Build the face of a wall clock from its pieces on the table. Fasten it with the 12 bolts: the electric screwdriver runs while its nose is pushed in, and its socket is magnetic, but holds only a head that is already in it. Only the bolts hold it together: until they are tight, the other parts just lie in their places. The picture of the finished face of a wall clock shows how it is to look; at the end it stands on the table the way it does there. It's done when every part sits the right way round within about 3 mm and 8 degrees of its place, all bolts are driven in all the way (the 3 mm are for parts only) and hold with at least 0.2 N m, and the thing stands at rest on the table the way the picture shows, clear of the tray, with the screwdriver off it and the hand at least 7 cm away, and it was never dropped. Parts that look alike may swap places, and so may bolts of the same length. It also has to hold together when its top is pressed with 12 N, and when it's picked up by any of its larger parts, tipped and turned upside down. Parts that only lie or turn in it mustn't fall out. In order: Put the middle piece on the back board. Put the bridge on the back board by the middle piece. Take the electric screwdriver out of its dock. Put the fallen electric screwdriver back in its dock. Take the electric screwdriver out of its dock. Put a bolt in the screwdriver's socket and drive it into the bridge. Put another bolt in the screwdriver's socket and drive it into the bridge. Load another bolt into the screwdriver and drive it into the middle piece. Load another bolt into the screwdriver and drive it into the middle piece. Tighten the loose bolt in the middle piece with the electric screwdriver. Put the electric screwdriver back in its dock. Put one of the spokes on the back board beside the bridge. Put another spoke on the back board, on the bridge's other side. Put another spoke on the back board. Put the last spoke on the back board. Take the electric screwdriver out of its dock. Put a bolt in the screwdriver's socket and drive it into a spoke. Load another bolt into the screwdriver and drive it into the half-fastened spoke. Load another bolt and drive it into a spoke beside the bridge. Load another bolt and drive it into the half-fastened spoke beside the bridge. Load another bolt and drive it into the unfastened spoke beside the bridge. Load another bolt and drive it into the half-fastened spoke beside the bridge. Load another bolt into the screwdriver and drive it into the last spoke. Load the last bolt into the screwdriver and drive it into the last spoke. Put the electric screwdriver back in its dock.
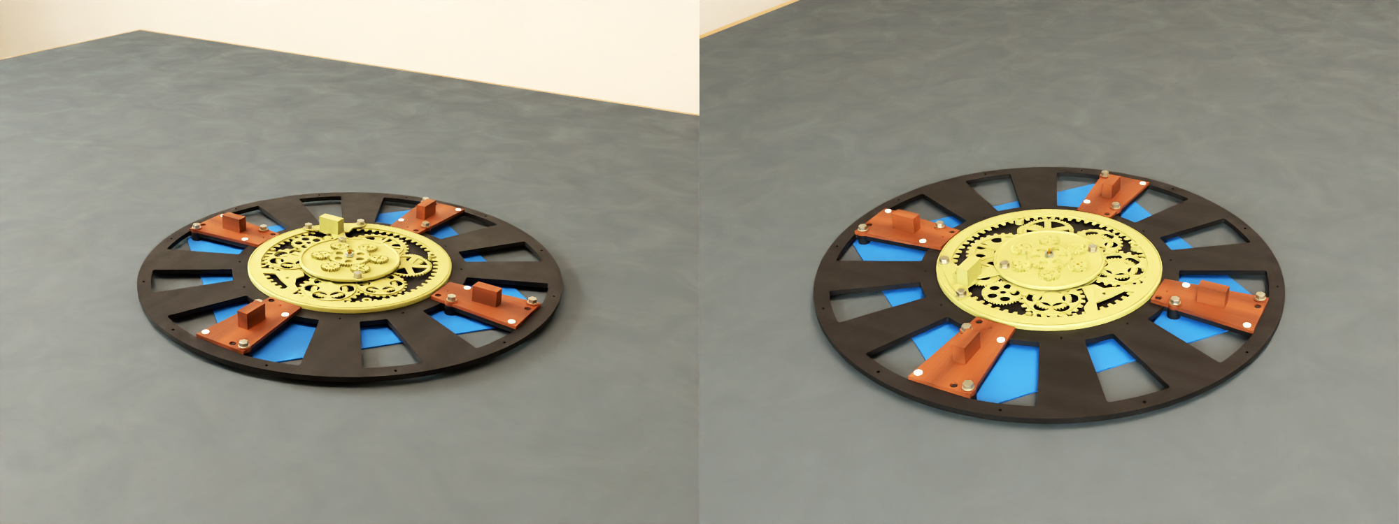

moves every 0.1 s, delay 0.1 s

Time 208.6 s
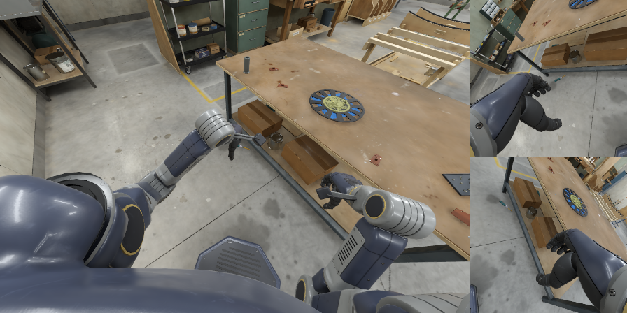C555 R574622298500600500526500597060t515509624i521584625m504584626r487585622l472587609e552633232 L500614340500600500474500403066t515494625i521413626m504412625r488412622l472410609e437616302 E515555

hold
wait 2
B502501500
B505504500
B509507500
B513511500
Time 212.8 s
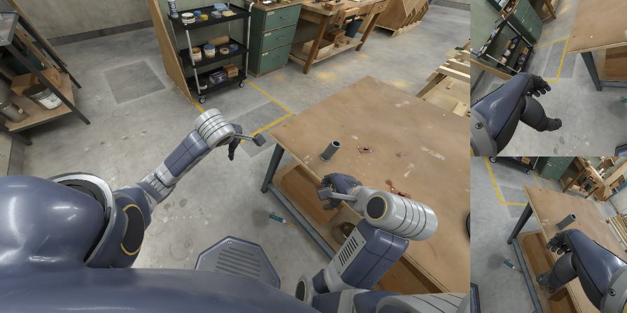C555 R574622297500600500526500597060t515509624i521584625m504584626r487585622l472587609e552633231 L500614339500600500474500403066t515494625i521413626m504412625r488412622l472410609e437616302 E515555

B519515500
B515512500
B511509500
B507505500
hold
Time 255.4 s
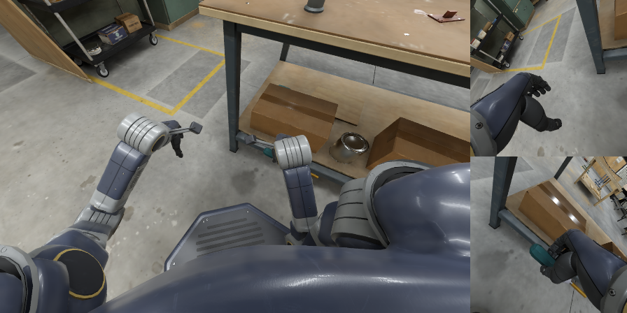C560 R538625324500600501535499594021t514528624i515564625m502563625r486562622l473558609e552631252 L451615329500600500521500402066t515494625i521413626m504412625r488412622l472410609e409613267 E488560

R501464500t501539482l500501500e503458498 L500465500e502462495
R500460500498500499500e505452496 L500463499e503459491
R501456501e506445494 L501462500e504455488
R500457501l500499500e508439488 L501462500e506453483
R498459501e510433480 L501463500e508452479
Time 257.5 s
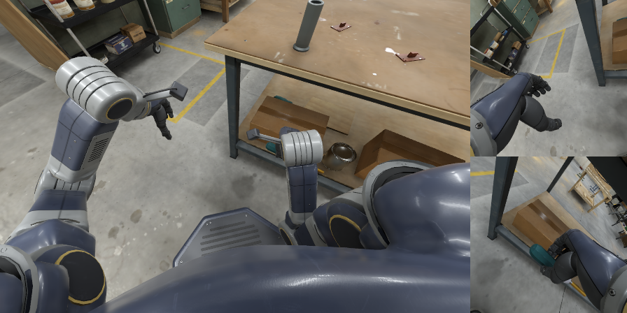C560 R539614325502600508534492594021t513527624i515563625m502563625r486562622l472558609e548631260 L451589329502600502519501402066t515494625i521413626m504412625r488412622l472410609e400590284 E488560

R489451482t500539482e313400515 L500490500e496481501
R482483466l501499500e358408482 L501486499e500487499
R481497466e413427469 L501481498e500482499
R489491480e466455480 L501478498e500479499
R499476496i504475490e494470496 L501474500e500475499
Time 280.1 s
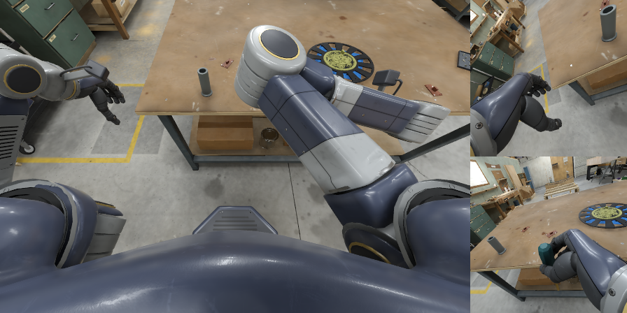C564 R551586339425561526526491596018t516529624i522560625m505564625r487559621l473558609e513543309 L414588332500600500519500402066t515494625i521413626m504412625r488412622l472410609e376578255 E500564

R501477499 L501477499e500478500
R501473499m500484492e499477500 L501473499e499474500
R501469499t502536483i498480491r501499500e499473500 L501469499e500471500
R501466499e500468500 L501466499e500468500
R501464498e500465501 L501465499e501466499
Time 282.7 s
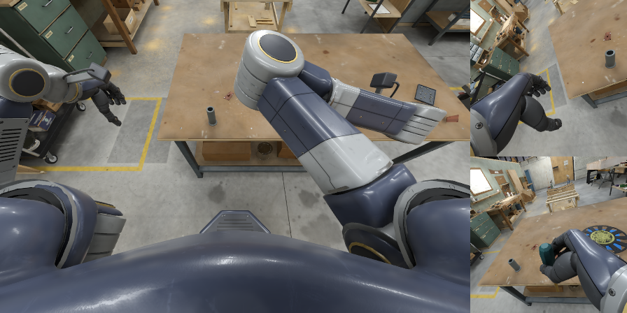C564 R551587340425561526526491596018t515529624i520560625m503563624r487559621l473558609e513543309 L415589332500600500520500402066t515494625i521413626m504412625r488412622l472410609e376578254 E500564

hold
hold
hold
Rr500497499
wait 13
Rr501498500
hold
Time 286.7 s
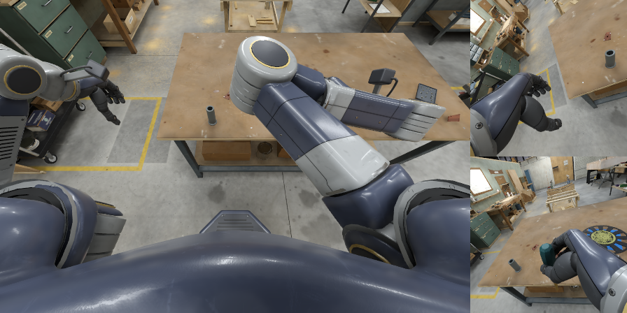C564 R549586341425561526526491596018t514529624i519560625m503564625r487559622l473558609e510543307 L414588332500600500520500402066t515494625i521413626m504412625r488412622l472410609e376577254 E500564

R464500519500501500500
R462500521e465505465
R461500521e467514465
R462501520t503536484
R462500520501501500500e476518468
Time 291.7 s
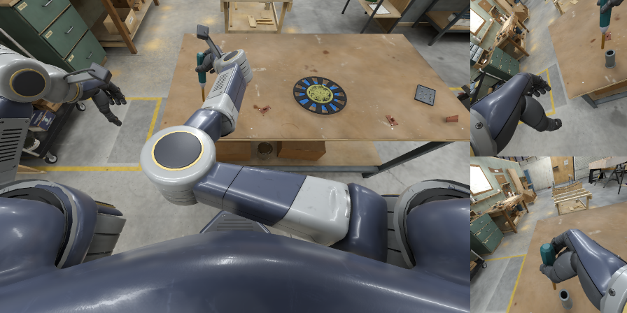C564 R469591386426560529529491595017t516530624i522560625m504564624r487559621l473558609e482553272 L415589332500600500520500402066t515494625i521413626m504412625r488412622l472410609e377577254 E500564

Re500520499
Re500537498
Re503542498
Re506540500
Re509541502
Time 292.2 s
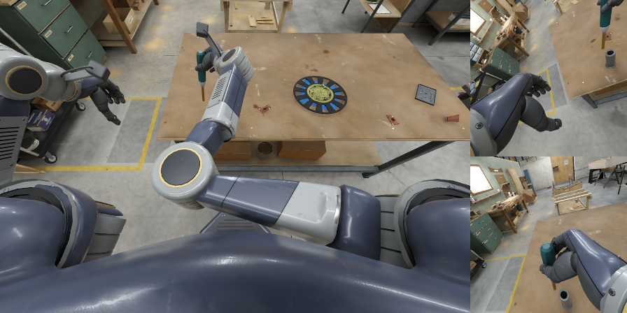C564 R469590386426561529529491595017t516530624i522560625m504563624r487558621l473558609e483565271 L415589332500600500520500402066t515494625i521413626m504412625r488412622l472410609e377577254 E500564

Rt502536484e512540504
Re515538506
Re517536507
Re520533509
Re522531510
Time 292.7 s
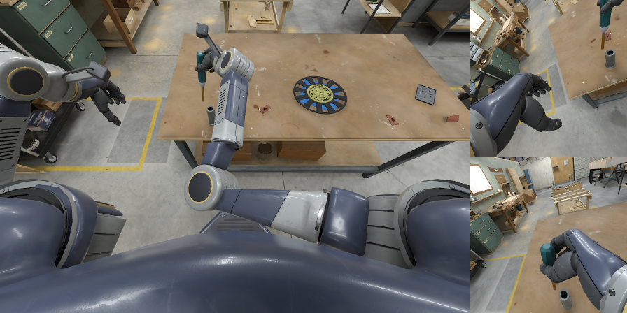C564 R469590386426561529529491595017t516530624i522560625m504563624r487558621l473558609e490586272 L415588332500600500520500402066t515494625i521413626m504412625r488412622l472410609e377577254 E500564

Re523528511
R502498499e524526512
Re526522513
Re527520513
Rr501497499e527517513
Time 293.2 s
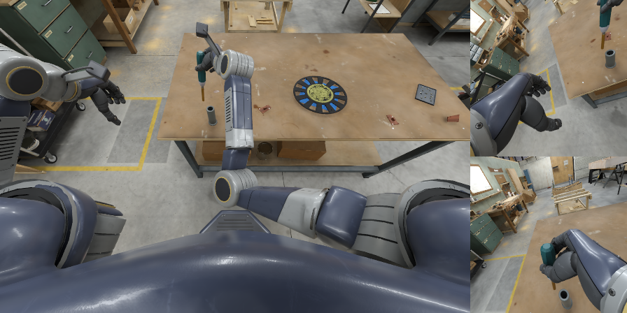C564 R469590386426561529529491595017t516530624i522560625m504563624r487558621l473558609e505603279 L415588332500600500520500402066t515494625i521413626m504412625r488412622l472410609e377577254 E500564

Re527515514
Re527512514
Re526510514
Re526507514
Re527505514
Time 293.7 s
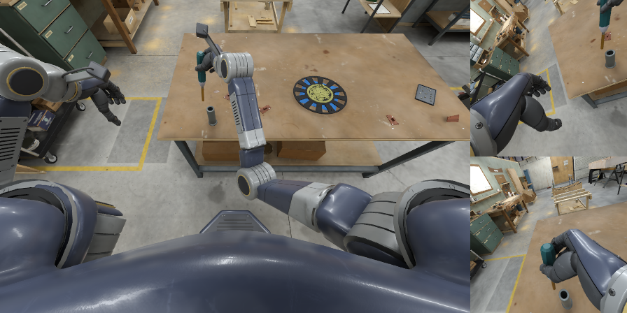C564 R469590386426561529529491595016t516530624i522560625m504563624r487558621l473558609e517609285 L415588332500600500520500402066t515494625i521413626m504412625r488412622l472410609e377577254 E500564

R501498499e526503514
Re518502510
hold
R501498498
hold
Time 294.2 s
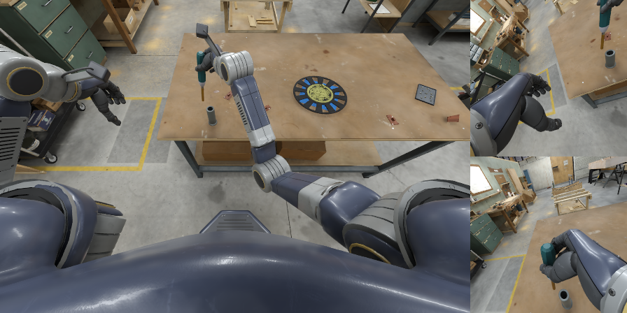C564 R469590386426561529529491595016t516530624i522560625m504563624r487558621l473558609e527611290 L415588332500600500520500402066t515494625i521413626m504412625r488412622l472410609e376577254 E500564

hold
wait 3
Rt501536484
hold
hold
hold
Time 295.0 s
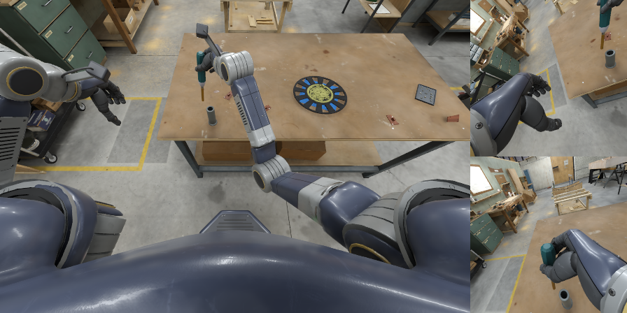C564 R469590386426561529529491595016t516530624i522559625m504563624r487559621l473558609e528611290 L415588332500600500520500402066t515494625i521413626m504412625r488412622l472410609e377577254 E500564

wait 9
Rr500496499
hold
hold
hold
Rr501496498
hold
hold
hold
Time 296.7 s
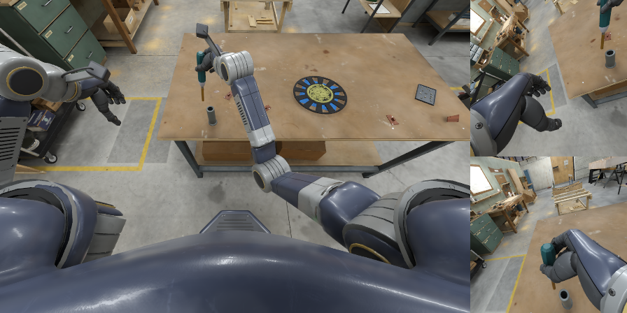C564 R469590386426561529529491595016t515530624i522559625m504563624r487558621l473558609e527611290 L415588332500600500520500402066t515494625i521413626m504412625r488412622l472410609e377577254 E500564

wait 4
Ri498483493
hold
R501500499500500499500
R501502499500500498500t501536483
R501506499499500496500
R501511500499500494500
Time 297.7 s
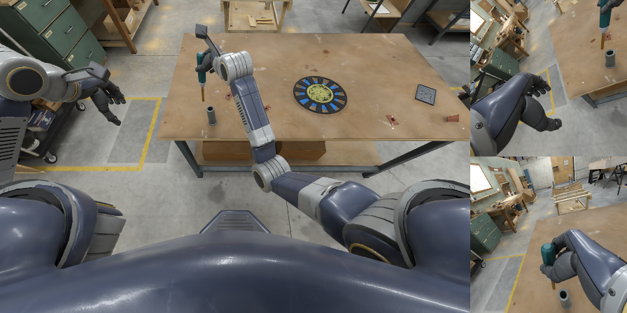C564 R469591386427562529529490595017t515530624i521560625m504563624r487558621l473558609e527611290 L415588332500600500520500402066t515494625i521413626m504412625r488412622l472410609e377577254 E500564

R501512501499500493500
R501513501499500492500
R501510500499500493500
R501506499499500496500
R501502499500500498500
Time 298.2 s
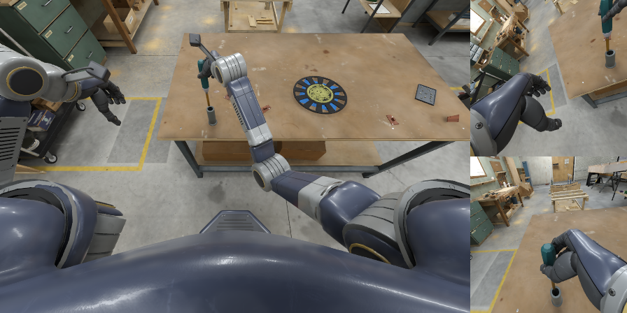C564 R469598387435571527528489595017t515530624i521560625m504563624r487559621l473558609e527610291 L415588332500600500520500402066t515494625i521413626m504412625r488412622l472410609e377577254 E500564

hold
hold
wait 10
Rm501483491
hold
hold
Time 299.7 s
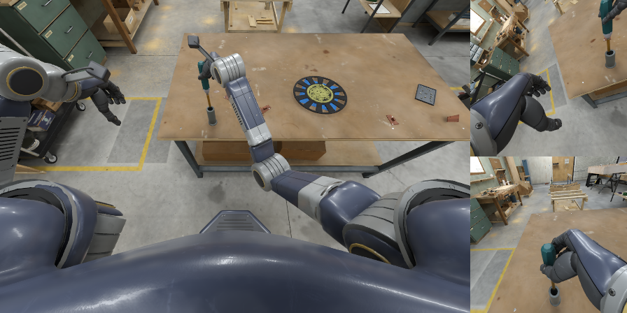C564 R469599387437573527527489595016t515530624i521560625m503563624r487559621l473558609e527610291 L415588332500600500520500402066t515494625i521413626m504412625r488412622l472410609e377577254 E500564

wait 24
Rt501536483
hold
hold
hold
hold
hold
hold
R501500498
R502501497
R502503497
R502504498
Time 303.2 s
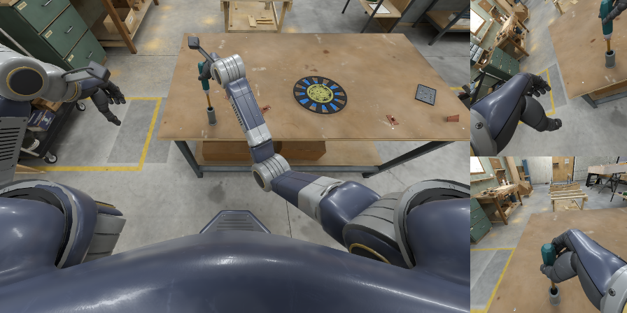C564 R469600387437573527527489595016t515530624i521560625m503563624r487558621l473558609e527610291 L415588332500600500520500402066t515494625i521413626m504412625r488412622l472410609e377577254 E500564

R502504498
R502503498
R502504498
R502504498
R501504498
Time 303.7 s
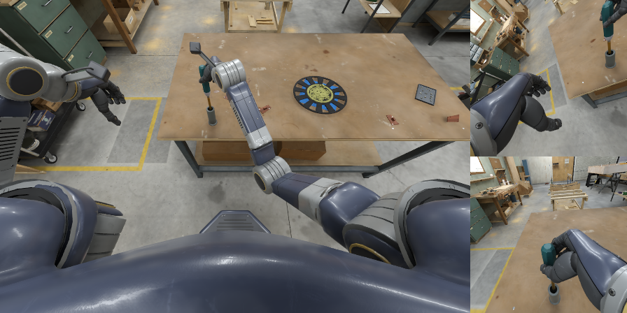C564 R469603386437573527527488595016t515530624i521560625m503563624r487558621l473558609e528612289 L415588332500600500520500402066t515494625i521413626m504412625r488412622l472410609e377577254 E500564

R501504499
R501504499
R501503499
hold
hold
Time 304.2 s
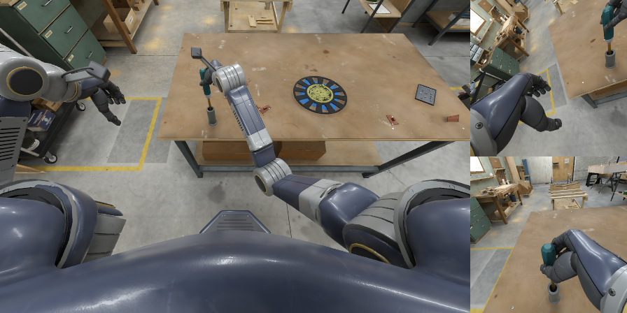C564 R469606386437573527527488595016t515530624i521560625m503563624r487558621l473558609e529613288 L415588332500600500520500402066t515494625i521413626m504412625r488412622l472410609e377577254 E500564

Rm502483492
hold
hold
R502500499
R502503499r501496499
R502508498
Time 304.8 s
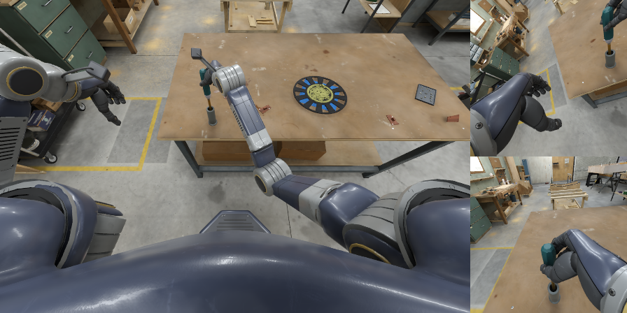C564 R469606386437573527527488595016t515530624i521560625m504563624r487559621l473558609e529613288 L415588332500600500520500402066t515494625i521413626m504412625r488412622l472410609e377577254 E500564

R501516498
R501523498t501536483
R501524499
R501522499r501495498
R501516499
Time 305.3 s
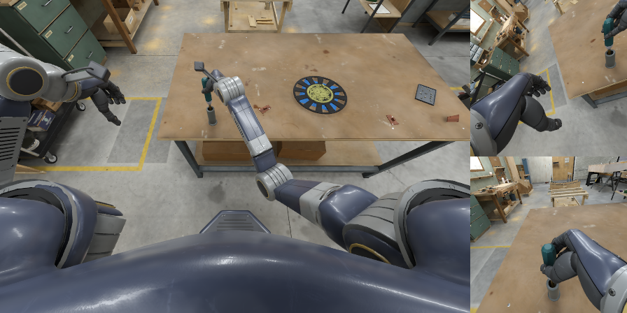C564 R469617386437573527527488596016t514530624i521559625m504564624r487559622l473558609e531616284 L415588332500600500520500402066t515494625i521413626m504412625r488412622l472410609e377577254 E500564

R501510498
R501503498
hold
Ri499484493
hold
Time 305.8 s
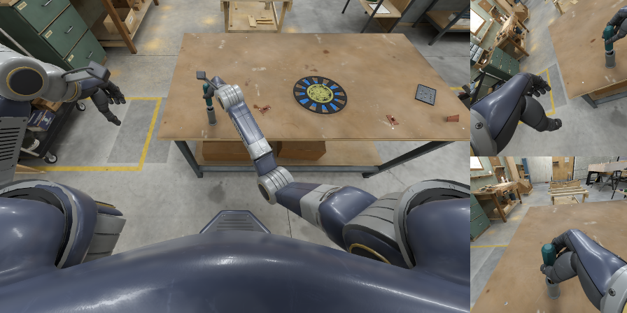C564 R469622386437573527527489595017t514530624i520559625m504564624r487559622l473558609e532617283 L415588332500600500520500402066t515494625i521413626m504412625r488412622l472410609e377577254 E500564

hold
R502499499
Ri500484494
R501501499
R501502499
R501503498t502536483
R501505498
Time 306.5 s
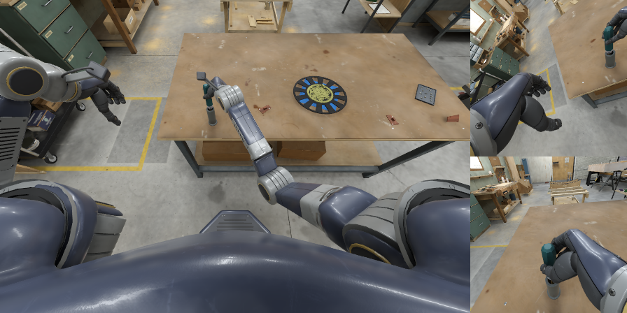C564 R469622386436572527527488595016t515530624i521559625m504564624r487559622l473558609e532617283 L415588332500600500520500402066t515494625i521413626m504412625r488412622l472410609e377577254 E500564

R501507499
R501498499
Rm501483492
hold
Ri499483493
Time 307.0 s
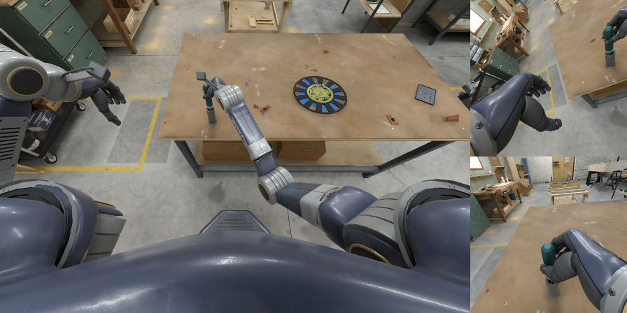C564 R469622386437573527527488595016t515530624i521560625m504564624r487559622l473558609e532617283 L415588332500600500520500402066t515494625i521413626m504412625r488412622l472410609e377577254 E500564

hold
hold
Ri498483493
hold
hold
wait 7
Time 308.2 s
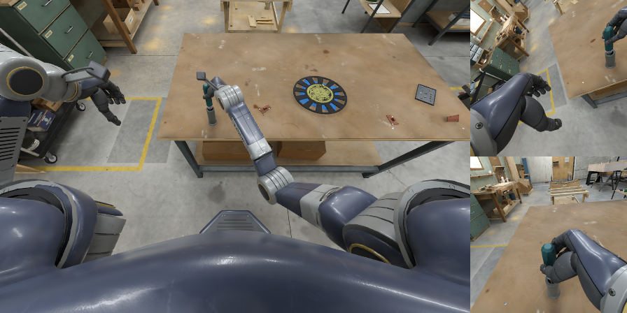C564 R469622386437573527527489595016t515530624i521559625m504564624r487559622l473558609e532617283 L415588332500600500520500402066t515494625i521413626m504412625r488412622l472410609e377577254 E500564

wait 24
R501500499
hold
R502502499
R502504499
R501507499
R501509499499500500500
R502499499499500500500
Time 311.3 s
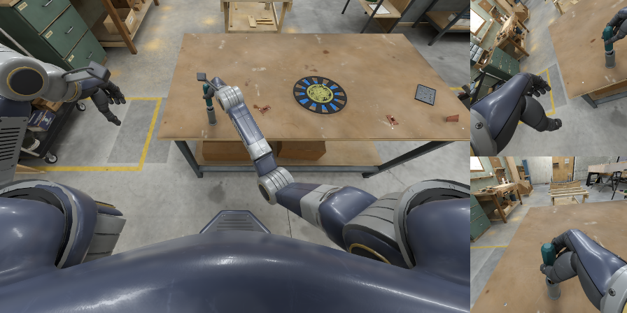C564 R469622387436572528527488595016t515530624i521560625m504563624r487559621l473558609e532618283 L415588332500600500520500402066t515494625i521413626m504412625r488412622l472410609e376577255 E500564

hold
hold
hold
R501499498
hold
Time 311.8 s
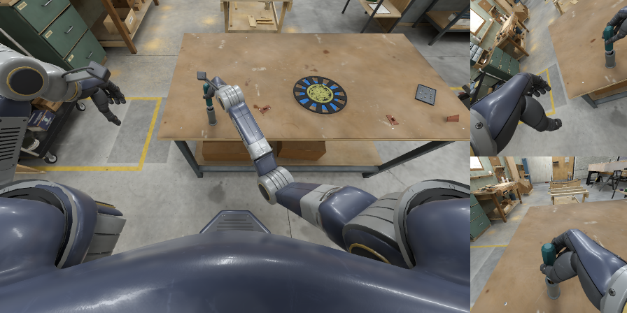C564 R470622387436572527527489595016t515530624i521560625m504564624r487559622l473558609e532617283 L415588332500600500520500402066t515494625i521413626m504412625r488412622l472410609e377577254 E500564

hold
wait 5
Rr500495498
hold
hold
hold
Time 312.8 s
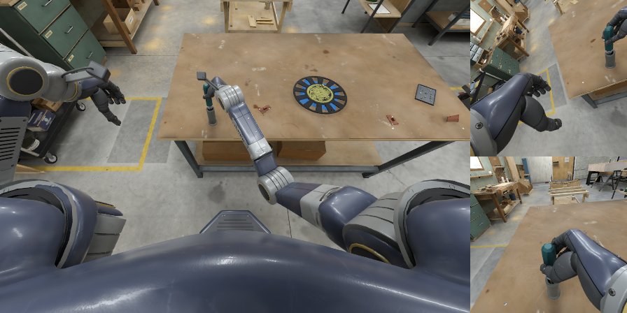C564 R469622387436572527527489595016t515530624i521559625m503564624r486558621l473558609e532617283 L415588332500600500520500402066t515494625i521413626m504412625r488412622l472410609e377577254 E500564

hold
hold
hold
hold
hold
hold
hold
hold
hold
hold
hold
hold
hold
Rt500535484
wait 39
Rt500535484
hold
hold
hold
hold
hold
hold
hold
hold
hold
hold
hold
hold
hold
hold
Rt499535484
hold
hold
hold
Rr502495498
hold
hold
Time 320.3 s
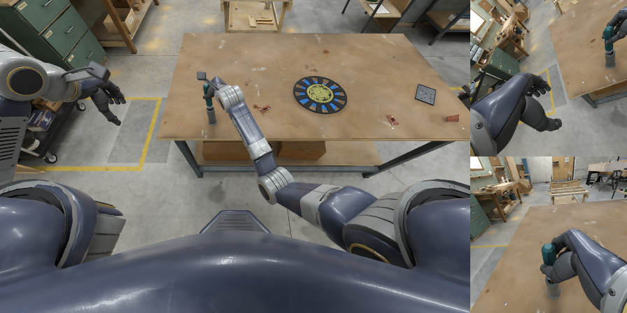C564 R469622387436572527527489595016t515530624i521559625m503564624r487559621l473558609e532617283 L415588332500600500520500402066t515494625i521413626m504412625r488412622l472410609e377577254 E500564

hold
Rt500535484
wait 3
R501499498
R501499497
R501499496
R501499496
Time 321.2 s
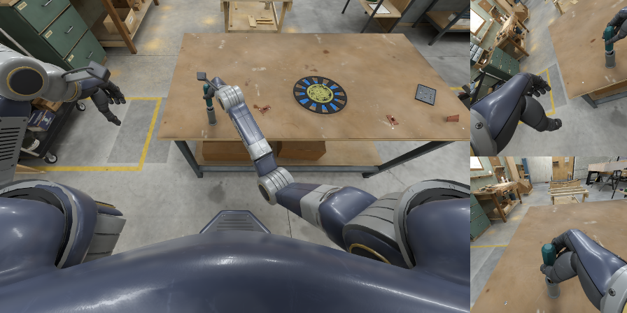C564 R470622386436572527527489595016t515530624i521559625m503564624r487559622l473558609e532618283 L415588332500600500520500402066t515494625i521413626m504412625r488412622l472410609e377577254 E500564

R501498496
hold
hold
R501497499500500500500
hold
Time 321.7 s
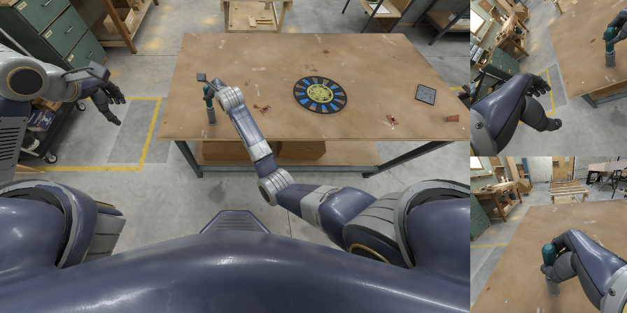C564 R470622385436572527527489596016t514530624i521559625m504564624r487559622l473558609e532618282 L415588332500600500520500402066t515494625i521413626m504412625r488412622l472410609e377577254 E500564

R501498499
Rt501535484
R501499499
R501500499
R501502499t502535484
R501503499
R501503499
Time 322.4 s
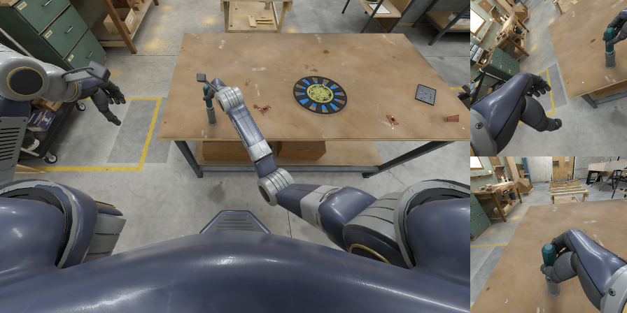C564 R469623385437573527527489596016t514530624i521559625m504564624r487559622l473558609e532618282 L415588332500600500520500402066t515494625i521413626m504412625r488412622l472410609e377577254 E500564

R501504499
R502504499
R501505499
R501507499
R501499499r500495498
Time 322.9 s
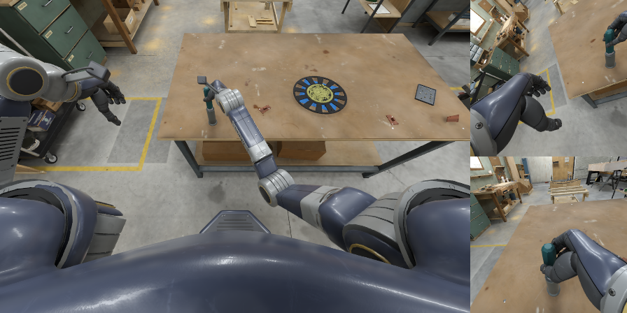C564 R469625385436572527527488595016t515530624i521559625m504563624r487559621l473558609e532619282 L415588332500600500520500402066t515494625i521413626m504412625r488412622l472410609e376577254 E500564

hold
hold
hold
R501499498
hold
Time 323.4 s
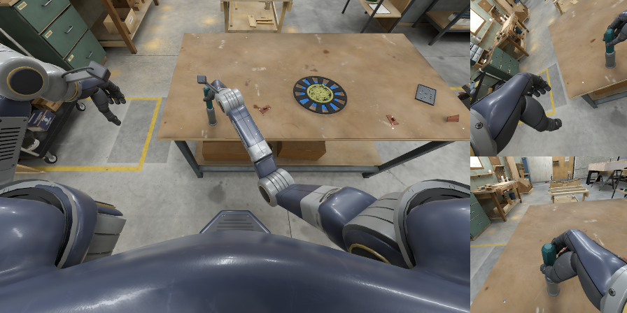C564 R469625385437573527527489596016t515530624i521559625m503563624r486558621l473558609e532618282 L415588332500600500520500402066t515494625i521413626m504412625r488412622l472410609e377577254 E500564

Rt500527490i499487495m501487495r501497499
Rt500510497i499496498m501496498r500499500
Rt500499500i500501500m500501500r500501500l500501500
R501500499t500498500i500502500m500502500r500502500l500503500
Rt500497500i500503500m500503500r500504500l500504500
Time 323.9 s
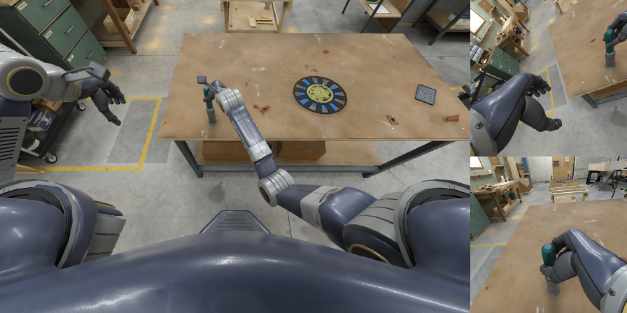C564 R469625385437573527527489596019t515528624i521561625m504565625r486559621l473558609e532618282 L415588332500600500520500402066t515494625i521413626m504412625r488412622l472410609e376577254 E500564

Rt500497500i500504500m500504500r500505500l500505500
Rt500489500i500514500m500512500r500517500l499516500
Rt500483500i500520500m500518500r501521500l497523501
R502498498t500478500i500525500m500520501r501525500l499526499
R504496498t500482500i500519500m500517500r501517500l501517498
